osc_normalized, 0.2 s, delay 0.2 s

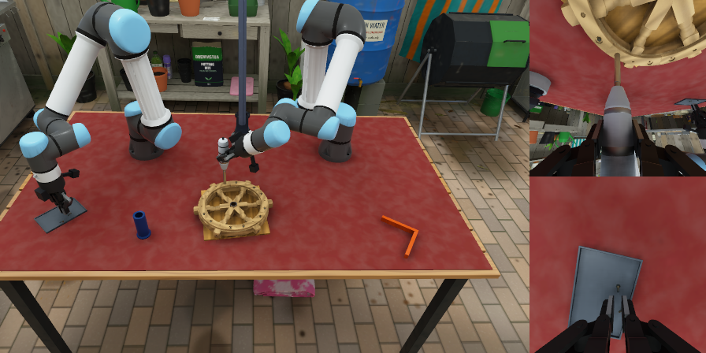R 464 -617 49, -1 0 -100, 50 86 -1, 10. L 329 -55 187, -44 -62 -64, 81 -59 1, 37. Camera 1388 25 1001, -76 5 -65, 3 100 4

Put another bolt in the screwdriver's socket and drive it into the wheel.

[0.000, 0.000, 0.000, 0.000, 0.000, 0.000, 0.75, -0.002, 0.001, 0.013, -0.008, -0.003, 0.055, 0.36]
